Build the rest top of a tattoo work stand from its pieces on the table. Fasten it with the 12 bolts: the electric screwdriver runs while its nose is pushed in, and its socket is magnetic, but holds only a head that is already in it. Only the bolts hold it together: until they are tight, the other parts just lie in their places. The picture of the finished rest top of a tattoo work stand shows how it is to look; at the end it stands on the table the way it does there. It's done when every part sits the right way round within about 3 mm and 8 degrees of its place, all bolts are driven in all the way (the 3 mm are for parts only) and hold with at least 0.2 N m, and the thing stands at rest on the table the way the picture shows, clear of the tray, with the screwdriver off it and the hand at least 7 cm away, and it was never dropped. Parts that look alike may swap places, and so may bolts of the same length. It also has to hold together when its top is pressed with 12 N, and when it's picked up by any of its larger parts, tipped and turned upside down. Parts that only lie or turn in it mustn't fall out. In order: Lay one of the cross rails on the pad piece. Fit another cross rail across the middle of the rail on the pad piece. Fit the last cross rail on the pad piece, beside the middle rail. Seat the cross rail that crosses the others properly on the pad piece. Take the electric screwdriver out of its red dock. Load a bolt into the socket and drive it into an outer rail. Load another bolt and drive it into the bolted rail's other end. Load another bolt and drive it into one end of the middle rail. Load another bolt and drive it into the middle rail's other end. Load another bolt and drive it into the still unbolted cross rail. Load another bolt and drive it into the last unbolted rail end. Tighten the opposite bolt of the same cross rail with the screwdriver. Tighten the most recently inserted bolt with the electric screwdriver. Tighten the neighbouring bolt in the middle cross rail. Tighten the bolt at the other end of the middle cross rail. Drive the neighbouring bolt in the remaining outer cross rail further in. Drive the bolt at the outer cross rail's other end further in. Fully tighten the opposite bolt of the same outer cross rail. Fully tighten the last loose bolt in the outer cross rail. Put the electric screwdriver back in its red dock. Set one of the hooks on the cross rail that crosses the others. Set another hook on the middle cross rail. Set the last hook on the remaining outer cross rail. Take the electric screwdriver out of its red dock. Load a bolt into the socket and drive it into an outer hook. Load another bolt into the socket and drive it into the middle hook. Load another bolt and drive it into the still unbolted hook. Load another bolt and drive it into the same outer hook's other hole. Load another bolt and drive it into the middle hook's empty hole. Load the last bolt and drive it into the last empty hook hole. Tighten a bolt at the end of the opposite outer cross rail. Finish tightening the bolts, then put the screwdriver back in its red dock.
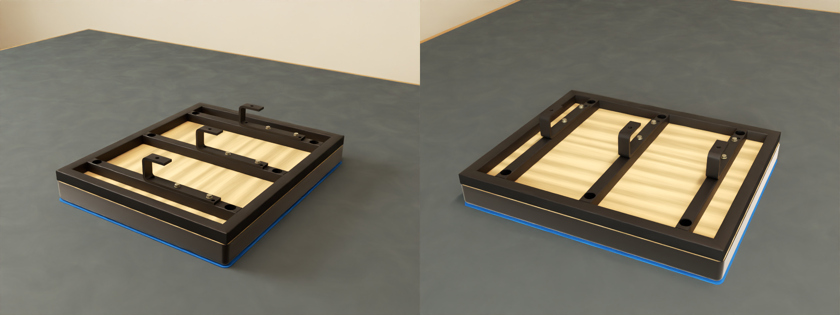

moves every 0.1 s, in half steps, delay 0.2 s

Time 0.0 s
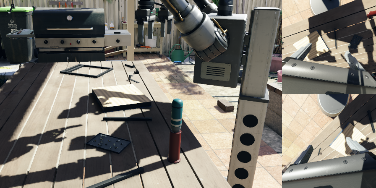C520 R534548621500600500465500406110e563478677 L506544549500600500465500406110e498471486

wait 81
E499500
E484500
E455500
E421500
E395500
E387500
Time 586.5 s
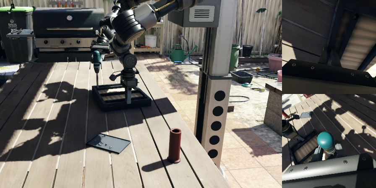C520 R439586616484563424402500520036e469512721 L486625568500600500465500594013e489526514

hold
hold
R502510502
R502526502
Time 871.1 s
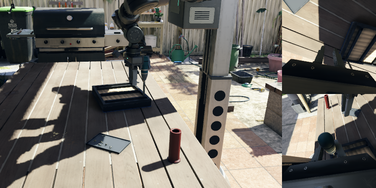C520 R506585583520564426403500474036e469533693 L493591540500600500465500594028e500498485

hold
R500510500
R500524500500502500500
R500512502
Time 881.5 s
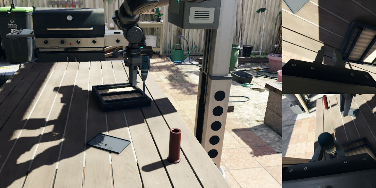C520 R506585582518564425403500477036e470534693 L493591540500600500465500594028e500498485

hold
hold
hold
R500508502500502500500
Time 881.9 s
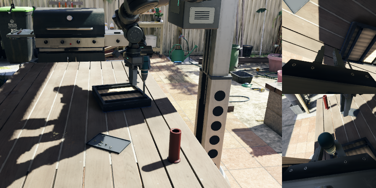C520 R506585582518564425403500476036e470534693 L493591540500600500465500594028e500498485

R500524502e508512501
R500516502
R500490500500502500500
R500482500
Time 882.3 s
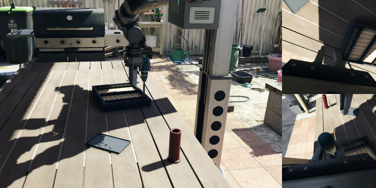C520 R506587582517564425403500477036e471536693 L493591540500600500465500594028e500498485

R500486498500502500500
hold
hold
R500498502
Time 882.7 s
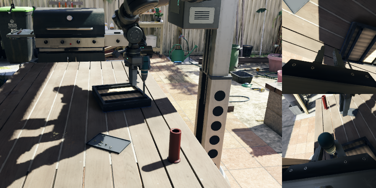C520 R506585582516564425402500479036e470534693 L493591540500600500465500594028e500498485

hold
hold
hold
R500510500500502500500
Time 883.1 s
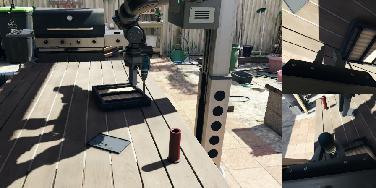C520 R506585582516564425402500479036e470534693 L493591540500600500465500594028e500497485

R500526502
R502516502
R500490502500502500500
R500480500
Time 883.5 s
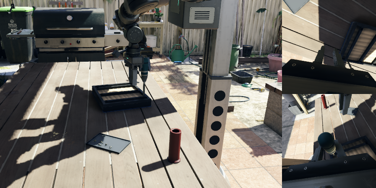C520 R506587582516564424402500479036e471536693 L493591540500600500465500594028e500497485

R500486500500502500500
R498492500500502500500
hold
hold
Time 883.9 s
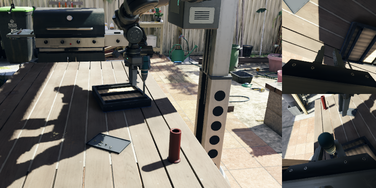C520 R506585582515564424402500481036e470535693 L493591540500600500465500594028e500498485

hold
hold
hold
R502508500
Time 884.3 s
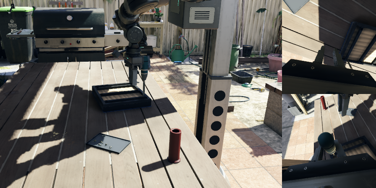C520 R506585582515564424402500481036e470535693 L493591540500600500465500594028e500497485

R502524502
R502518502500502500500
R500490502
R500482502500502500500
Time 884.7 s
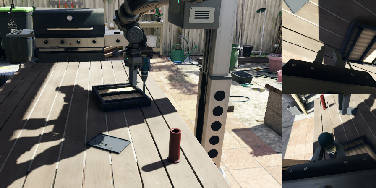C520 R506587582514564424402500481036e471537694 L493591540500600500465500594028e500497485

R500486500500502500500
hold
hold
hold
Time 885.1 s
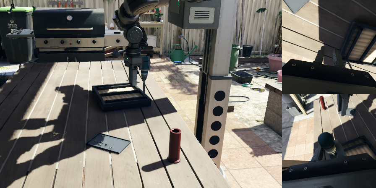C520 R506585582513564424402500483036e471536694 L493591540500600500465500594028e500498485

hold
hold
hold
R500508500500502500500
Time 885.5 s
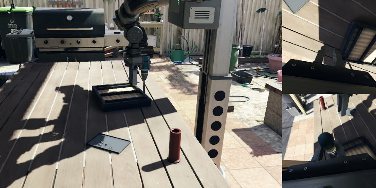C520 R506585582513564424402500483036e471536693 L493591540500600500465500594028e500497485

R500524502
R502518502500502500500
R500492502
R500498500500500500500
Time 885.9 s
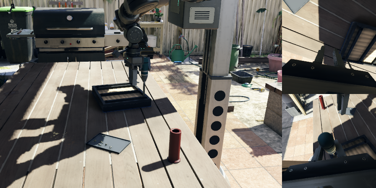C520 R506587583512563424401499483036e472538694 L493591540500600500465500594028e500497485

hold
hold
hold
hold
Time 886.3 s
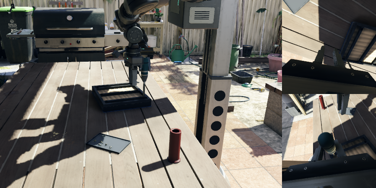C520 R506586583513564424401499483036e472537694 L493591540500600500465500594028e500497485

hold
R500500500500494500500
R502492500500480500500
R502488502500476500500
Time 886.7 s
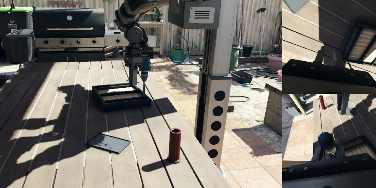C520 R506586583513564424402499482036e472537694 L493591540500600500465500594028e500498485

R502488502500484500500
hold
hold
hold
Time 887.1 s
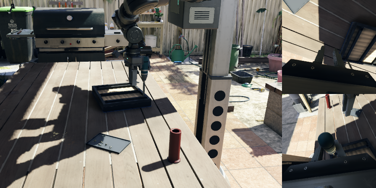C520 R507585583522564426404500472036e469533693 L493591540500600500465500594028e500497485

hold
hold
hold
R500504500
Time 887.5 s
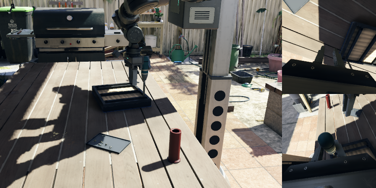C520 R507585583522564426404500472036e469533693 L493591540500600500465500594028e500497485

R500518500
R502520500
R500500502500502500500
R500484502
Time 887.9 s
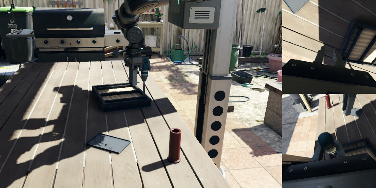C520 R507587583522564426404499472036e470535693 L493591540500600500465500594028e500497485

R500502500500500500500
hold
hold
hold
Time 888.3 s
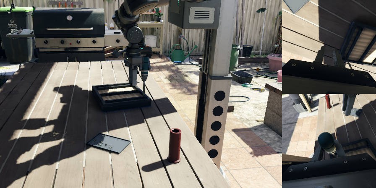C520 R507587583522564426404500471036e470534693 L493591540500600500465500594028e500498485

hold
hold
R500498500
R500488500
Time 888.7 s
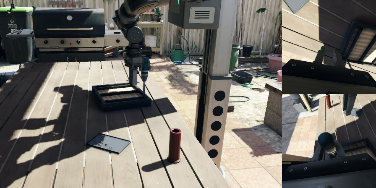C520 R507586583522564426404499471036e470535693 L493591540500600500465500594028e500498485

R500486500
hold
hold
hold
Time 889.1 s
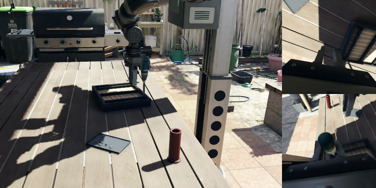C520 R507585583522564426404499471036e469533693 L493591540500600500465500594028e500497485

hold
hold
hold
hold
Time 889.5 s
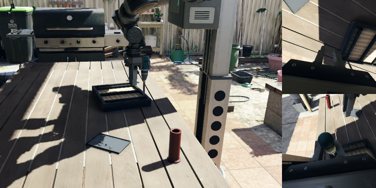C520 R507585583522564426404499471036e469533693 L493591540500600500465500594028e500497485

R500508500
R500524500500502500500
R500518500
R500492500
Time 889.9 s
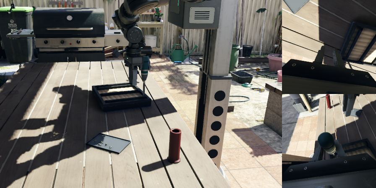C520 R507586583522564426404500471036e469534693 L493591540500600500465500594028e500497485

R500500500
hold
hold
hold
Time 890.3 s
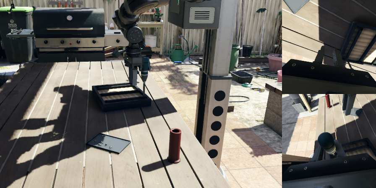C520 R507587583521564426404500472036e470535693 L493591540500600500465500594028e500498485

hold
hold
R500498500
R500484500500498500500
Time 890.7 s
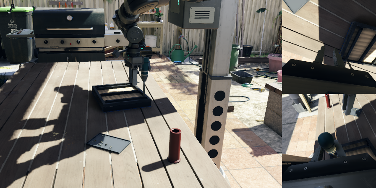C520 R507587583521564426404499472036e470535693 L493591540500600500465500594028e500498485

R500476500
R500476500
hold
hold
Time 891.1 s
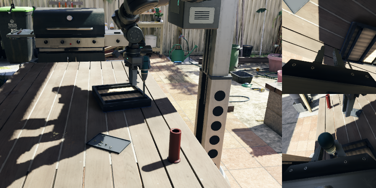C520 R507584583522564426404500471036e469533692 L493591540500600500465500594028e500497485

hold
hold
hold
hold
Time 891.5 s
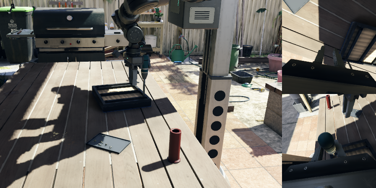C520 R507583583522564426404499471036e469533692 L493591540500600500465500594028e500497485

hold
hold
hold
hold
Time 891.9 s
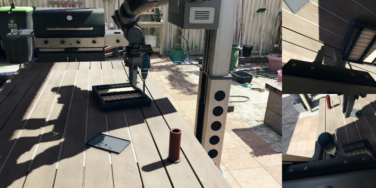C520 R507583583522564426404499471036e469533692 L493591540500600500465500594028e500497485

hold
hold
hold
hold
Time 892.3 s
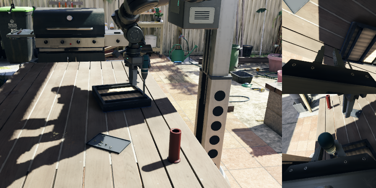C520 R507583583522564426404499471036e469533692 L493591540500600500465500594028e500498485

hold
hold
hold
hold
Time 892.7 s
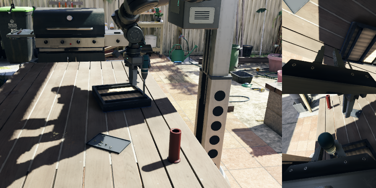C520 R507583583522564426404499471036e469533692 L493591540500600500465500594028e500498485

hold
hold
hold
hold
